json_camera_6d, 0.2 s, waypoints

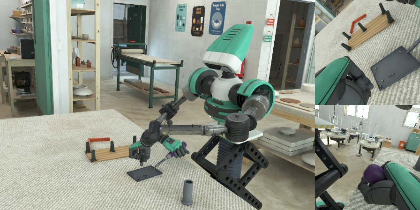R 147 275 1547, 53 81 26, 53 -8 -84, 0, tips 35 62 103, 20 35 71, 5 36 68, -9 33 63, -22 31 60. L -73 265 1318, -4 97 25, 61 22 -76, 0, tips 21 -44 81, 17 -47 124, 6 -43 74, -10 -40 66, -22 -39 60. Base. Camera 686, 5 -97 -25
{"right": {"position": [0.147, 0.275, 1.547], "rotation": [0.658, -0.584, 0.475, 0.533, -0.084, -0.842], "gripper": 0.000, "thumb": [0.035, 0.062, 0.103], "index": [0.020, 0.035, 0.071], "middle": [0.005, 0.036, 0.068], "ring": [-0.009, 0.033, 0.063], "little": [-0.022, 0.031, 0.060]}, "left": {"position": [-0.073, 0.265, 1.318], "rotation": [0.794, -0.116, 0.597, 0.607, 0.223, -0.763], "gripper": 0.000, "thumb": [0.021, -0.044, 0.081], "index": [0.017, -0.047, 0.124], "middle": [0.006, -0.043, 0.074], "ring": [-0.010, -0.040, 0.066], "little": [-0.022, -0.039, 0.060]}, "base": [0.000, 0.000, 0.000]}

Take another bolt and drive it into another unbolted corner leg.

{"right": {"position": [0.156, 0.274, 1.555], "rotation": [0.646, -0.583, 0.493, 0.528, -0.124, -0.840], "gripper": 0.000, "thumb": [0.034, 0.065, 0.102], "index": [0.022, 0.045, 0.055], "middle": [0.005, 0.045, 0.057], "ring": [-0.010, 0.043, 0.054], "little": [-0.023, 0.042, 0.048]}, "left": {"position": [-0.073, 0.266, 1.318], "rotation": [0.789, -0.116, 0.603, 0.612, 0.226, -0.758], "gripper": 0.000, "thumb": [0.021, -0.044, 0.081], "index": [0.017, -0.048, 0.125], "middle": [0.007, -0.043, 0.073], "ring": [-0.010, -0.040, 0.066], "little": [-0.022, -0.039, 0.060]}, "base": [0.000, 0.001, 0.000]}
